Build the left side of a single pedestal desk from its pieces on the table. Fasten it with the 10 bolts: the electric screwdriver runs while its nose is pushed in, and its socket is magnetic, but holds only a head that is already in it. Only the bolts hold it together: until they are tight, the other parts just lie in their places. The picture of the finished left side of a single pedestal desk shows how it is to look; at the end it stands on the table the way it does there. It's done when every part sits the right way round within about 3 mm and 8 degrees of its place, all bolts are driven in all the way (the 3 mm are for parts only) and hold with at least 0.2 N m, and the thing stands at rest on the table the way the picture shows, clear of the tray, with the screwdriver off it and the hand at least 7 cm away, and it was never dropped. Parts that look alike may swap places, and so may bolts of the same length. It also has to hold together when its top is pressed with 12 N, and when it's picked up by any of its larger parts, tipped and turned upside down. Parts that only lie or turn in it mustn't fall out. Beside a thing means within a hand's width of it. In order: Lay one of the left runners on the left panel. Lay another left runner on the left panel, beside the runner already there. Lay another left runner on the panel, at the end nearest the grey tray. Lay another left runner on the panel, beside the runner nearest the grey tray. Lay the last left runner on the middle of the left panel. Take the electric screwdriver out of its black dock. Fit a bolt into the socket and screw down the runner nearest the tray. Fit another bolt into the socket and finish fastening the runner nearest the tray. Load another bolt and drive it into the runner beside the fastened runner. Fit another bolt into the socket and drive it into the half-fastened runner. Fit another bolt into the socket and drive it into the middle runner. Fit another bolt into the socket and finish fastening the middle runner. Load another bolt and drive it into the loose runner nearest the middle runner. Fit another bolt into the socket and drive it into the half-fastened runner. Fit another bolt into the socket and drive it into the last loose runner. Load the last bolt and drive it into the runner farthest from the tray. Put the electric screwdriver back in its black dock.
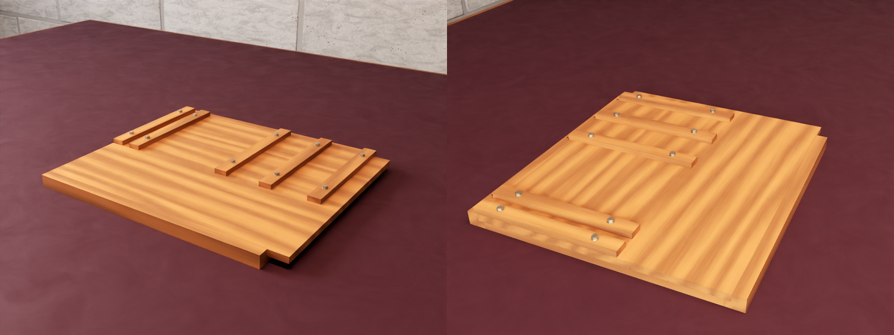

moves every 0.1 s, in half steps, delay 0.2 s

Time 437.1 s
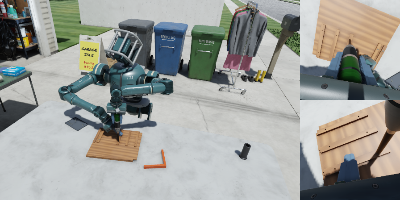C530 R463722512569570480472500404000e360670558 L459684496500600500400500502035e531629516

hold
hold
hold
L501508498
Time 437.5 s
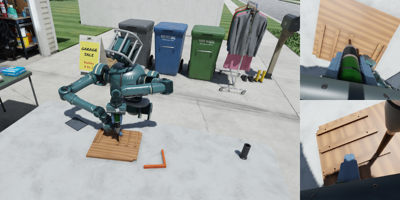C530 R463722512569570480472500404000e360670558 L459684496500600500400500502035e531629516

hold
hold
hold
hold
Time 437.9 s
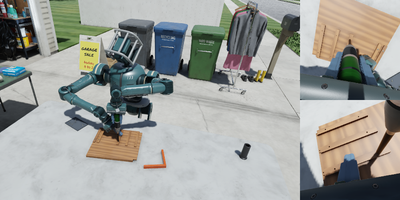C530 R463722512569570480472500404000e360670558 L459684496500600500400500502035e531629516

L499508497
hold
hold
L500508500
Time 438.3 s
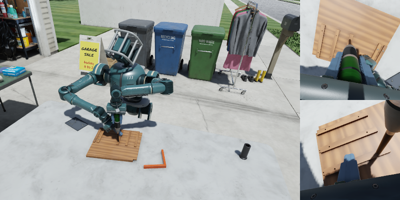C530 R463722512569570480472500404000e360670558 L459684496500600500400500502035e531629516

hold
L501508498500500500500
hold
hold
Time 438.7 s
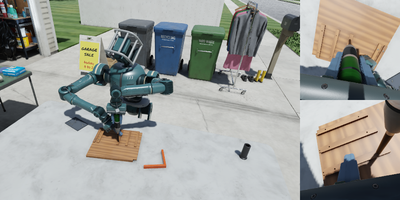C530 R463722512569570480472500404000e360670558 L459684496500600500400500502035e531629516

hold
hold
L500508500
hold
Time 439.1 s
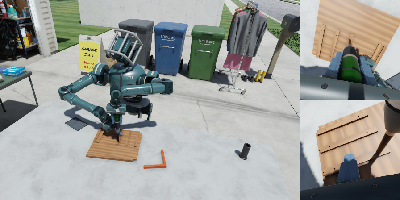C530 R463722512569570480472500404000e360670558 L459684496500600500400500502035e531629516

L501508498
L501508498
hold
hold
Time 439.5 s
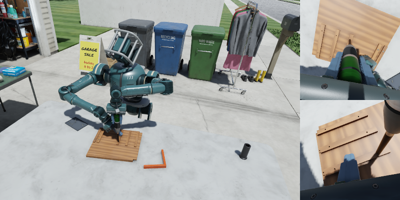C530 R463722512569570480472500404000e360670558 L459684496500600500400500502035e531630516

hold
hold
hold
hold
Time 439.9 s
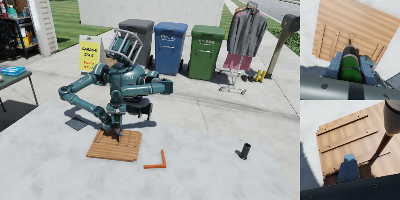C530 R463722512569570480472500404000e360670558 L459685496500600500400500502035e531630516

hold
hold
hold
hold
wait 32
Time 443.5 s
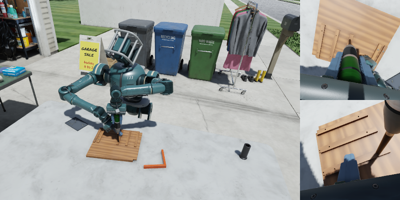C530 R463722512569570480472500404000e360670558 L459685496500600500400500502035e531630516

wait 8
L501504498
L501502498
L501496498
L501492498
L498484499
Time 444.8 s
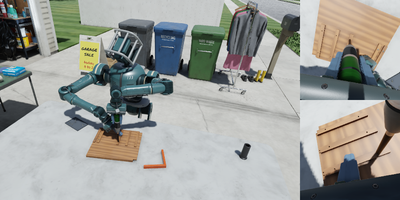C530 R463722512569570480472500404000e360670558 L459684496500600500400500502035e531629516

L498472499
R499510502 L498464499
R499506502 L501462498e496480507
R499496502 L503464499
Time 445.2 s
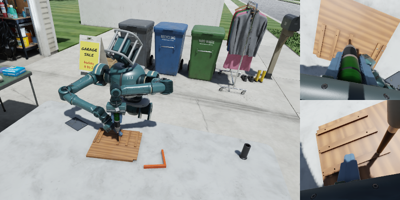C530 R463722512569570480472500404000e360670558 L459680496500600500400500502035e531628516

R499484504502502501500 L502468501
R495470502504506499500 L501478503
R486464504509512499500 L498484506501504503500
R476468509518518498500 L498492512501512509500
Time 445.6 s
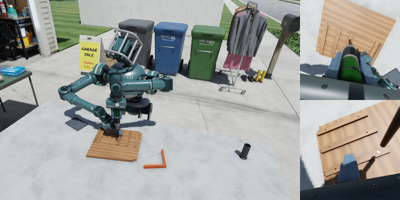C530 R462719512568570480471501404000e359668558 L459674495500600500400500502035e530625518

R463476515527528496514 L497496520503520516500
R449484519536540493510 L494496530504532527500
R437492523544548494500 L493494538503542535500
R432498525549552493500 L493492546500548542500e567534508
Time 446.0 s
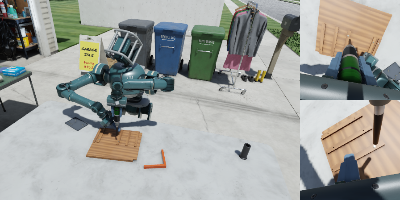C530 R456713514566572479455516412005e353664563 L459672499492600502401492513035e536627518

R430500525549554493500 L491490552497552546500
R430500527549558493500 L493490552495550545500
R431498527546556495500 L495494547493544540500
R433498523544556494500e466480550 L496494537493534532500
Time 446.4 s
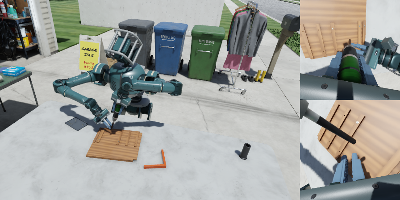C530 R442712519562576480428545447010e344661573 L457671509463592509420463547035e550636520

R432498521542556493500 L498494525494522523500
R432500521542556493500 L497494514497512514500
R430500525544558494500 L499496508499508508500
R428500526544560494500
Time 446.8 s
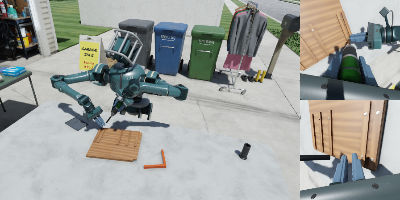C530 R427712524558579480419558497010e337658584 L456670515447583515441451564035e557642522

R428500526542562495500
R428498524542562495500
R430496525540562495500
R433498523538560494500e488488553
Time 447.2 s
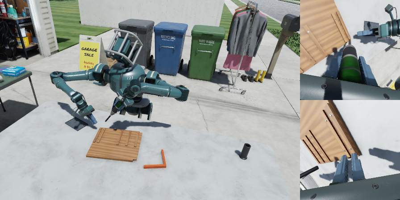C530 R412711530552583481432554550010e332656597 L456670516445582516444450566035e557643522

R435500524535560495500
R433498523535562495500
R430498525535564495500
R428500524535564495500
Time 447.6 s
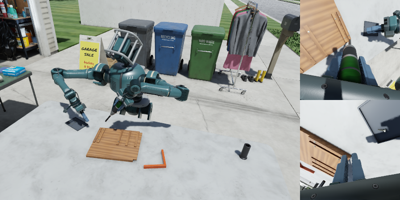C530 R397711535547586482466537587010e330654609 L456670516445582516444450566035e557643522

R430502525535564495500
R435504524531560496500
R439510524526552498500
R444520521520540498500
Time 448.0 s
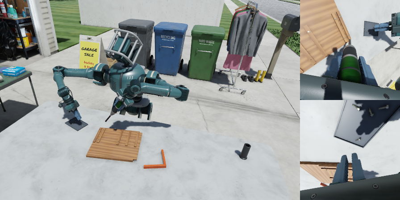C530 R382711540542589483512513598010e329655620 L456670516446582516444450566035e557643522

R454528518513528498500
R464532513507516498500
R473532510 L500498500
R484526505502502501500
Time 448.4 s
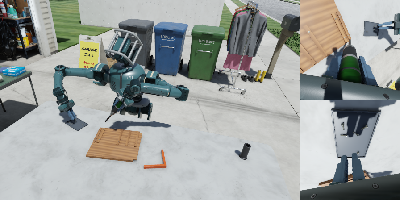C530 R371715544539591484539500592010e330657626 L456670516446582516443450566035e557643522

R491516501
hold
hold
hold
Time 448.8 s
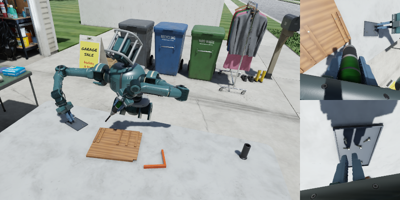C530 R368720545539591484540499591010e330657626 L455670516446582516443450566035e557643522

R500500500
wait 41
R497504501
R495508502499502502500
R492510504
R492510504
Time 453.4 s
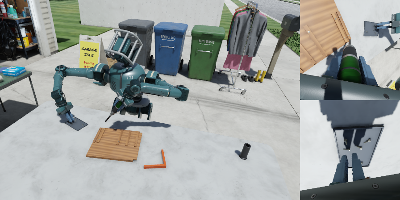C530 R367721545539591484540499591010e330658627 L455670516446582516444450566035e557643522

R491510501
R493510502
R494510504
R495510502
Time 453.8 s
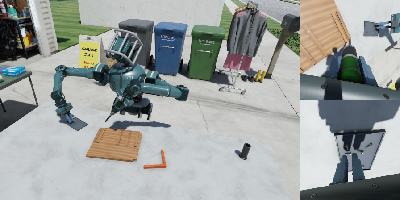C530 R365723545538591483541500591010e330658627 L455670516446582516443450566035e557643522

R497510501
R500510500
R500508500
R500506500
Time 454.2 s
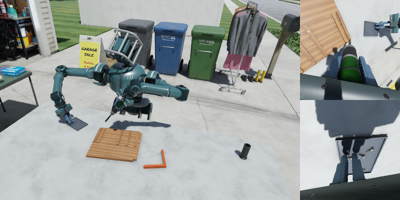C530 R365725546538591483541500591010e330658627 L455670516446582516443450566035e557643522

R500506500
R500506500
hold
R500500500
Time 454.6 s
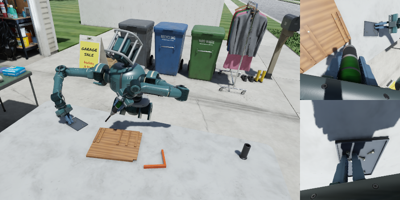C530 R365726546538591483541500591010e330658627 L455670516446582516444450566035e557643522

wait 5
R500500500500500500490
hold
hold
hold
hold
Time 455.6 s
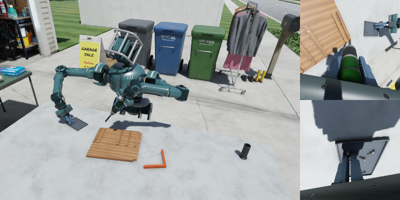C530 R365726546538591483541500591002e330658627 L455670516446582516444450566035e557643522

hold
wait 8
R500496500
R500490500
R500482500498498499500
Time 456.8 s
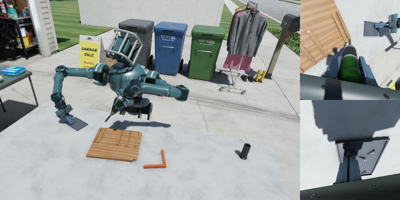C530 R365726546538591483541500591002e330658627 L455670516446582516443450566035e557643522

R503476499497494501500
R512472496492482504500
R522470491487470506500
R529476489485458507500 L501498498
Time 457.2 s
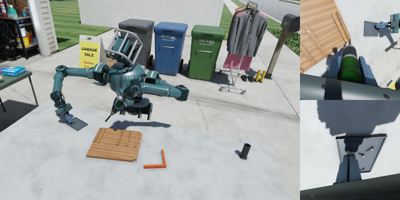C530 R365722546538591483538501592002e330658627 L455670516446582516444450566035e557643522

R536482487482450509500
R541486486477442511500
R544488488475436512500
R547490486475434512500
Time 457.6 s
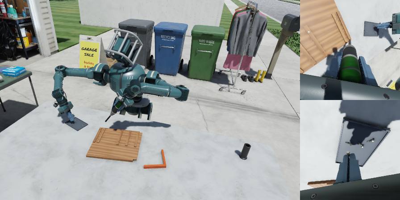C530 R372717543538591484506515599002e330657623 L455670516446582516443450566035e557643522

R545492486475436511500
R543492485475434511500
R543492485475434512500e501490460
R545494486475434512500
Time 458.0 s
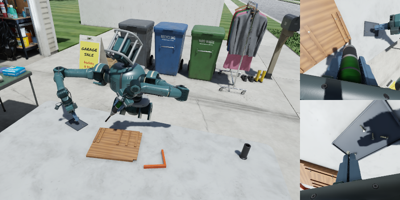C530 R382715540537592485458531585002e330657615 L455670516446582516443450566035e557643522

R545494486475436511500 L502498501
R548494485476434509500
R548490483475432511500
R548490485475434511500e510490453
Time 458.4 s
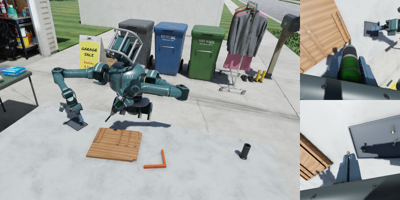C530 R391714537536592486421538548002e330656606 L456670516446582516443450566035e557642522

R545490486476436509500 Le500506500
R545490486476434509500e513492456
R547492486476432509500
R546490484475434511500
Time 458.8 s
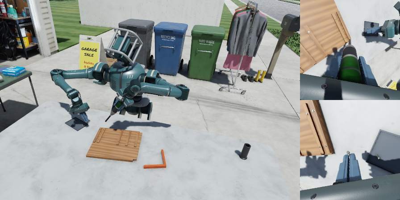C530 R401712534536592488407536498002e333655596 L456670516446582516443450566035e557643522

R543492485478436509500
R543492485476434509500
R545492486476432509500
R545490486476434509500e524492453
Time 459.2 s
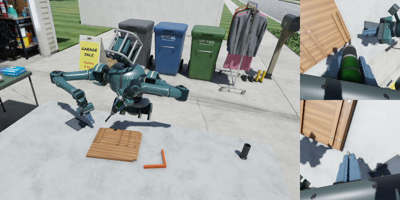C530 R411710531535593489418525448002e337654586 L456670516446582516443450566035e557643522

R545492486478438507500
R545494486481446506500
R542496487484454505500
R537496490488466504500
